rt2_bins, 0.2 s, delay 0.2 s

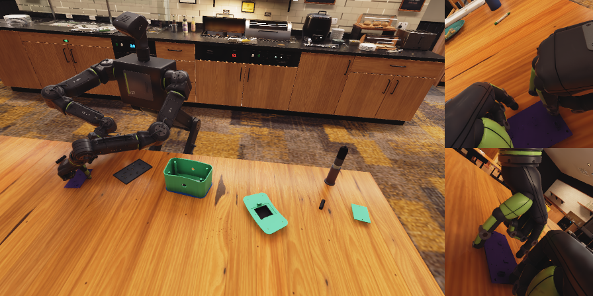R 511 -44 20, 42 -9 -90, 89 -17 43, 0, tips 21 44 80, 17 47 124, 6 44 75, -10 40 67, -22 39 60. L 566 -22 18, -16 -6 -99, -32 95 0, 52, tips 15 -1 124, 15 -92 125, 6 -43 74, -10 -40 66, -21 -39 60. Base. Camera 1059 791 748, -77 -25 -59, -34 94 5

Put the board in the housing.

0 128 128 126 128 128 128 255 128 128 128 127 129 128 128 128 128 128 128 128 128 128 128 128 128 128 128 128 128 116 128 128 128 128 128 128 128 128 128 128 128 128 128 128 128 128 128 128
